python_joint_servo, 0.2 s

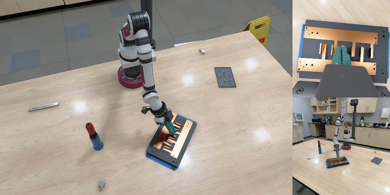R joints 0 38 122 87 24 -142, 415 86 43, 34 35 -87, 72 -70 0, 2. Camera 839 -153 972, -57 15 -81, 29 96 -2
arm.servo_j([0.004, 0.663, 2.129, 1.527, 0.423, -2.474])
arm.gripper.move(0.002)

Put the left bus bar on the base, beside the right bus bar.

arm.servo_j([0.006, 0.661, 2.135, 1.539, 0.424, -2.490])
arm.gripper.move(0.000)
